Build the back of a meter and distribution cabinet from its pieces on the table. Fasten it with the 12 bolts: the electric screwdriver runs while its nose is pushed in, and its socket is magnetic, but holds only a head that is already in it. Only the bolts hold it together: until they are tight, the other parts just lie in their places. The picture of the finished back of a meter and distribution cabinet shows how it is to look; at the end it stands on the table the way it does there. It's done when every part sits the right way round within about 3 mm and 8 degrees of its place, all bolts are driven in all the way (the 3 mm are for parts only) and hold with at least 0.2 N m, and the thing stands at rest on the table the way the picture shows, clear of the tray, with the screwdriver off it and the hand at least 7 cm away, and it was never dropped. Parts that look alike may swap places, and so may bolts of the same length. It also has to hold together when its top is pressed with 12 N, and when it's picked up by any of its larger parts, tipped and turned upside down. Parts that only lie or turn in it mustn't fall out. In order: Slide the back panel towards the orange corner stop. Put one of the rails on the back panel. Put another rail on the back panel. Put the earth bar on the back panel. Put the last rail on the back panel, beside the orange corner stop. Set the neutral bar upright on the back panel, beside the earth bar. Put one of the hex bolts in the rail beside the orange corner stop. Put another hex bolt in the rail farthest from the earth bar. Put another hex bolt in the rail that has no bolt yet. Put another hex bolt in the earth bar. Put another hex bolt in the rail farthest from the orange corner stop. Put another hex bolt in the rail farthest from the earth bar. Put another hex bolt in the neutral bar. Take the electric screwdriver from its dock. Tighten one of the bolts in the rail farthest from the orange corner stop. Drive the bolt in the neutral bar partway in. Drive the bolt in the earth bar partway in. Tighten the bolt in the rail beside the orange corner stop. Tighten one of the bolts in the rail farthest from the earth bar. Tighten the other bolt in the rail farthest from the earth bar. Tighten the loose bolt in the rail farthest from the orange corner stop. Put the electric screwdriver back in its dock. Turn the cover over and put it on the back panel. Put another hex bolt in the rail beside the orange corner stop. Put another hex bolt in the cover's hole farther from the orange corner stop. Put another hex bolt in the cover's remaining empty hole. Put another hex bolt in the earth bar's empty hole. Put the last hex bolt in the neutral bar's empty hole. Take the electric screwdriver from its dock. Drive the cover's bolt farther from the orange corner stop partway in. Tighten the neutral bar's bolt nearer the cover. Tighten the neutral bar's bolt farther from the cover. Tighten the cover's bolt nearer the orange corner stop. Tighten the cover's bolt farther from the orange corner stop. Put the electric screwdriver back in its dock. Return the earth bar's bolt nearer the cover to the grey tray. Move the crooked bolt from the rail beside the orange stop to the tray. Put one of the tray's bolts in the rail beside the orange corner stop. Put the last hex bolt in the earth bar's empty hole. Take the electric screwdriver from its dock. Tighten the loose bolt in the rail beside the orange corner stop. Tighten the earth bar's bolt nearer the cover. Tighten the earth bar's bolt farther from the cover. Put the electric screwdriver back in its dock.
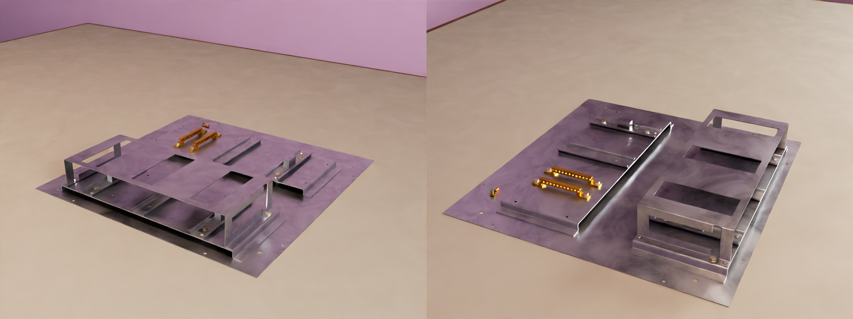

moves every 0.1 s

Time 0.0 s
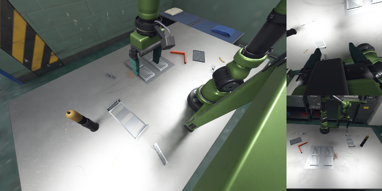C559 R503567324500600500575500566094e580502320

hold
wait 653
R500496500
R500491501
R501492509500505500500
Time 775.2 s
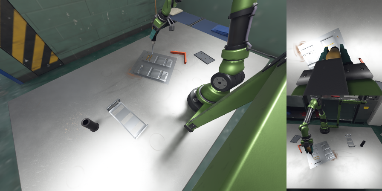C559 R517592432467591525558498582037e571512354

R512496494500498500500
R522495490500496500500
R531496486500495500500
R539498483500494500500
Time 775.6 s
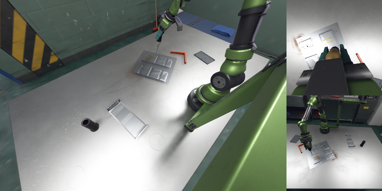C559 R528590427465591523553498585037e577508349

R541501481499493499500
R539504483499493499500
R531506487500494500500
R519508492
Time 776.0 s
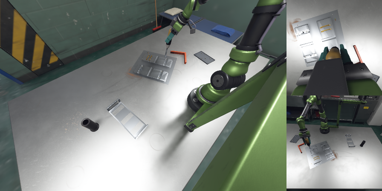C559 R543593420464591520544498590037e584505343

R509507497
R504503499
R501501500
hold
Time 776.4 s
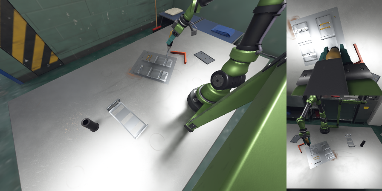C559 R545595420464591520544498590037e585505343

R500499500500499500500
hold
hold
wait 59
R498499499500500498500
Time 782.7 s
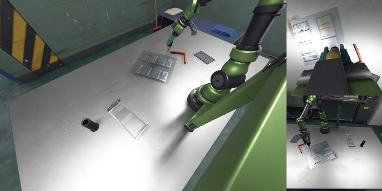C559 R545594420464591519544498590037e585505343

R496500498501500496500
R494501497502500494500
R493501496503500493500
R492500495503499493500
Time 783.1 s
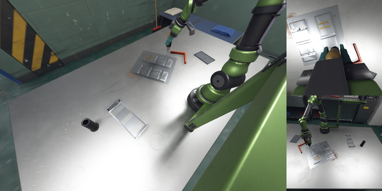C559 R542595418472593522543492590037e583505342

R492501495503499492500
R494502497502500494500
R496503499501500496500
hold
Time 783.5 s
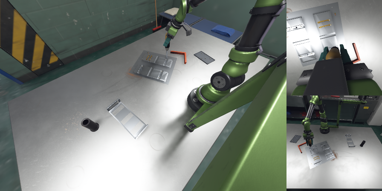C559 R540596417480595525541485590037e580505341

hold
hold
hold
R500500499
hold
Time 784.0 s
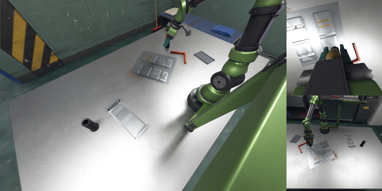C559 R540597417481595525541485590037e580505341

R500499500
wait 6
R501500500
R502501500
R501502500
